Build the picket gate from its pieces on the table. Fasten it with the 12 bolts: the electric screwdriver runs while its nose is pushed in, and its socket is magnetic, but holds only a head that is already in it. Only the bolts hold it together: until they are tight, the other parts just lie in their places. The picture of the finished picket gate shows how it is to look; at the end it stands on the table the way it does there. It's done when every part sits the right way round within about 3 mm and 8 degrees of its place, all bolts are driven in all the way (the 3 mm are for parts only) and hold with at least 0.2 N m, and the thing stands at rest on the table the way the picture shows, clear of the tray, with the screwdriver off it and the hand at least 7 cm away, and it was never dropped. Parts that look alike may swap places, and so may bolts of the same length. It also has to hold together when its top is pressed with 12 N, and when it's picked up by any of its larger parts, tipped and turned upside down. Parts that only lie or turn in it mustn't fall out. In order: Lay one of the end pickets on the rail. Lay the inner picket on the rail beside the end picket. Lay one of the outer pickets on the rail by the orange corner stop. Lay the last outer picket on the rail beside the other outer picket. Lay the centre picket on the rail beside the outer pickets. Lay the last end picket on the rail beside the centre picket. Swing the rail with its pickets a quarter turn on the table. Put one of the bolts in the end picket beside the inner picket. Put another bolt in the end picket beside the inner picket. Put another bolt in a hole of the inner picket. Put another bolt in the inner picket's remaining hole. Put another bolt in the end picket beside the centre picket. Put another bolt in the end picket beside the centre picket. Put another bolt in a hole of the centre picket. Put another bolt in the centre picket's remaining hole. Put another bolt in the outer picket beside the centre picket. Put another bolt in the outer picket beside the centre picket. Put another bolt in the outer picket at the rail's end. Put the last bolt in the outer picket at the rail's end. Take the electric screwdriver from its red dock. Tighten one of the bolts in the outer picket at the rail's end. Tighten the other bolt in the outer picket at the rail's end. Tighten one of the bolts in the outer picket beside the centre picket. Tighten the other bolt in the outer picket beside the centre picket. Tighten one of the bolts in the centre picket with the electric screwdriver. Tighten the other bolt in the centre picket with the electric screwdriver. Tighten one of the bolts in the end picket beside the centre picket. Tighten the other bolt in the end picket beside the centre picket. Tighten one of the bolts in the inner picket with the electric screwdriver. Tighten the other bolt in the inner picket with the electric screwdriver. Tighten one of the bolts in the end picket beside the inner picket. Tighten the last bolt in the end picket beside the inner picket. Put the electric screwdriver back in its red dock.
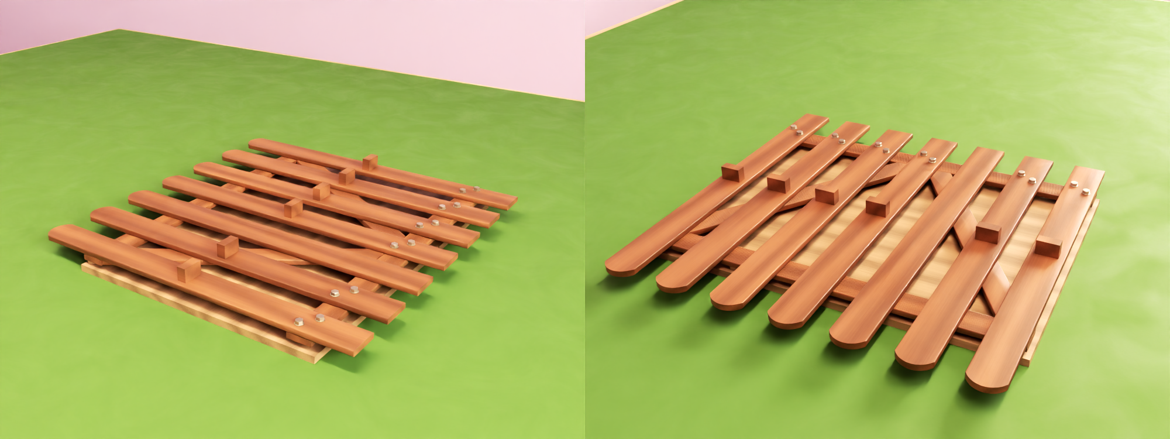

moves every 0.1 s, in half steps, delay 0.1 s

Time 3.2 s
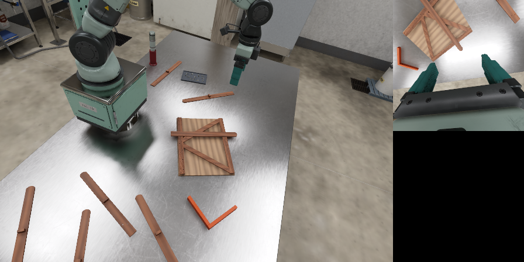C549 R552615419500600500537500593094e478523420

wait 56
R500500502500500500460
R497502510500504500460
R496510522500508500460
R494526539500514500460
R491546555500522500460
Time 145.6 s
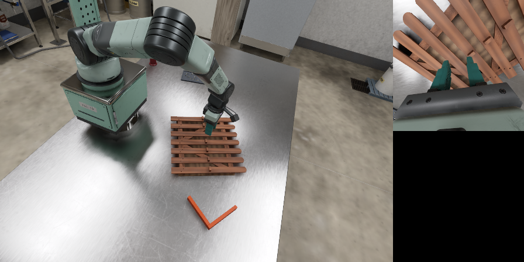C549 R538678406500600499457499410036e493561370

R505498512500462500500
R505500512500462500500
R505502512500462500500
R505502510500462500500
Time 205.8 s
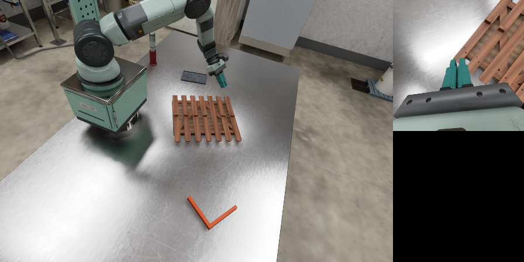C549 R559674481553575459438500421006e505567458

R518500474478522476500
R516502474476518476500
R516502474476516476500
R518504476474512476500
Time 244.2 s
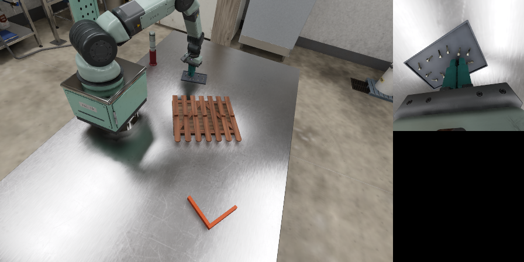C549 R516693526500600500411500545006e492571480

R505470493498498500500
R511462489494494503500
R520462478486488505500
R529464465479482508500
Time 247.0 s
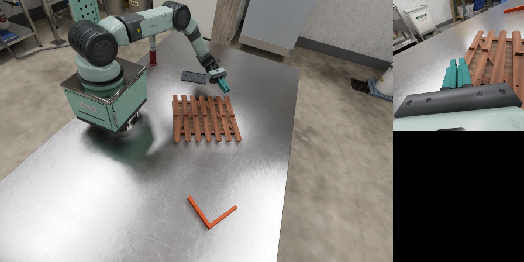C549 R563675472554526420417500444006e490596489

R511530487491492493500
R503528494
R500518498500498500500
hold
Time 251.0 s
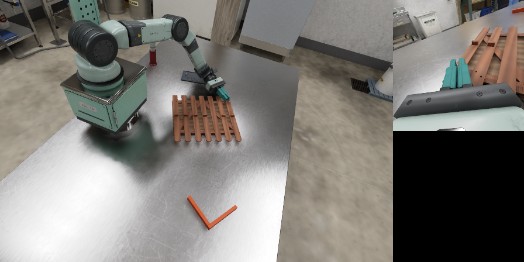C549 R565685470560520422421500439006e489609489

Re489508509
Re491508507
Re491508507
Re491506507
hold
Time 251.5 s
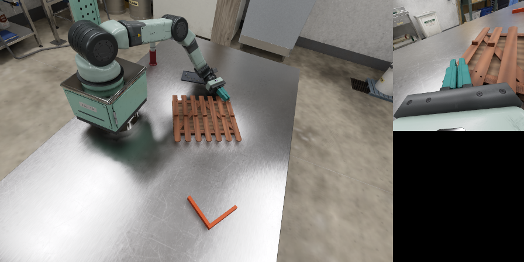C549 R565685470560520422421500439006e489609489

R502502500500500500515
R502502500500500502506
hold
hold
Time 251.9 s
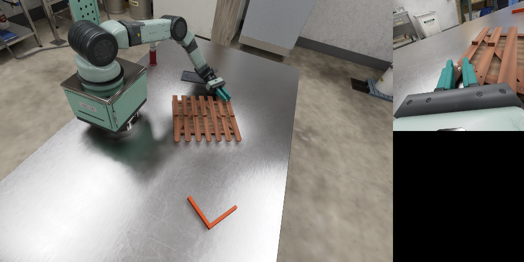C549 R565686470559520422420500439013e488609490

hold
hold
hold
hold
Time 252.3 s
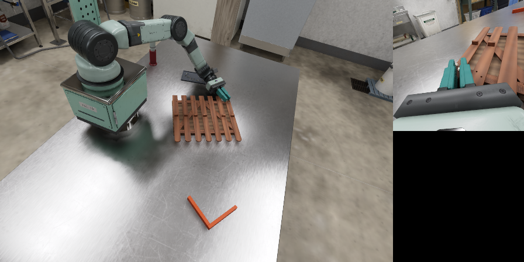C549 R565686470559520422420500439012e488609490

hold
hold
hold
hold
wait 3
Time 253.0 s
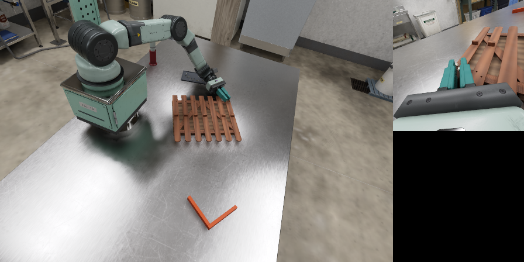C549 R565686470559520422420500439012e488609490

hold
hold
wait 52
R500492500
R500482500
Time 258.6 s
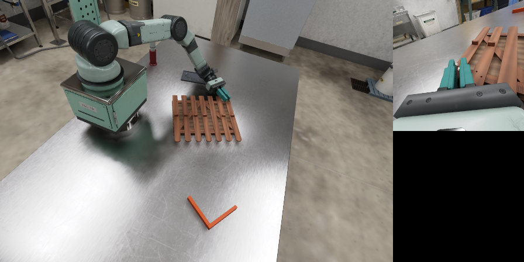C549 R565686470559520422420500439012e488609490

R496472504504498502500
R491468509507496505500
R482470520513490509500
R473476529517484514500
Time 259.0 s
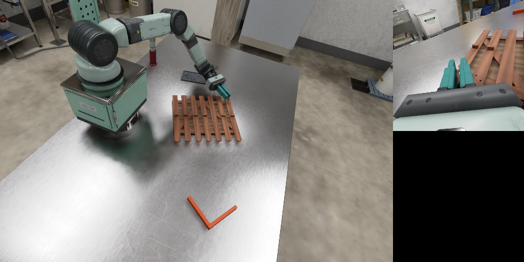C549 R564681471560523423421500438012e487602491

R469482533522482520500
R467486535522482522500
R468490537522480524500
R466494538522480524500
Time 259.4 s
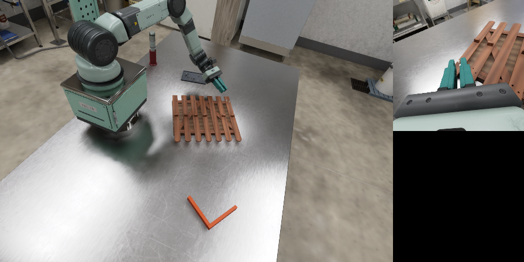C549 R558676477565541436430500429012e483583492

R467494535520482524500
R465494536519482526500
R467496535519480526500
R466496538519480526500
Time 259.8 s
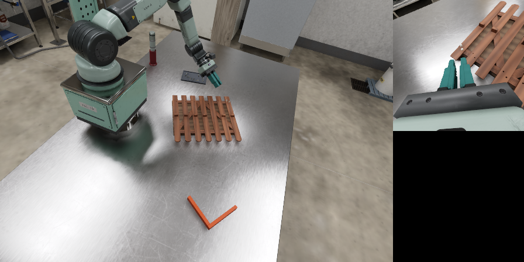C549 R551675485564561453441500420012e481568489

R465498536517480528500
R465500536515480529500
R467502535515480529500
R467504535515480529500
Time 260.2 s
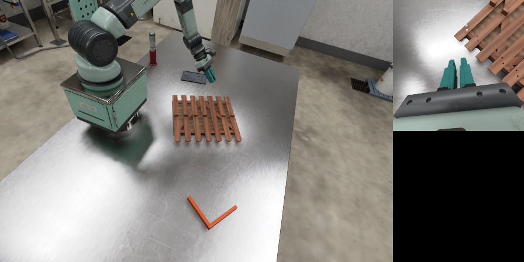C549 R544675493556578471454500411012e482558482

R467504535513480529500
R468506537511480531500
R468508537511482531500
R468508537509480531500
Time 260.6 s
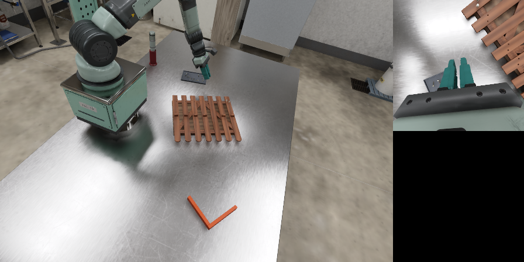C549 R537676500541590485467500406012e487554474

R467508535509480531500
R465510534507480531500
R467514533505480532500
R469516533505482530500
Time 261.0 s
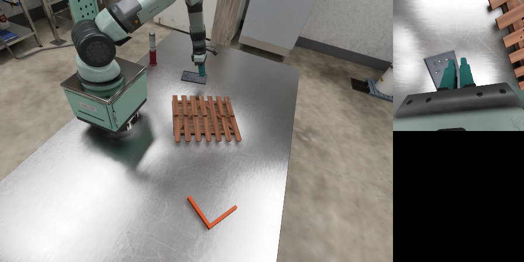C549 R530677508521598496481500402012e496556464

R475518529505484526500
R476522524504486522500
R485526516501492514500
R495522507
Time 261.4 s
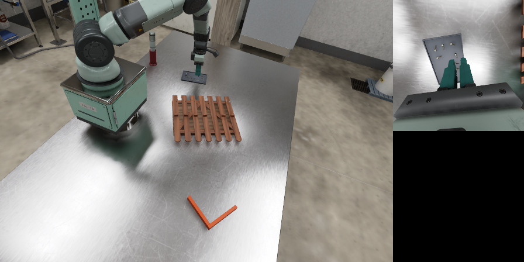C549 R524681514503600500493500400012e504565459

R500514502
hold
R500502500
hold
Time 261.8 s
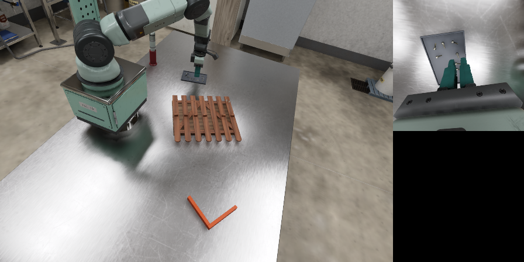C549 R523684515500600500494500400012e505569460

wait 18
R502504500
R504510500
R512518499
R520522500500502500500
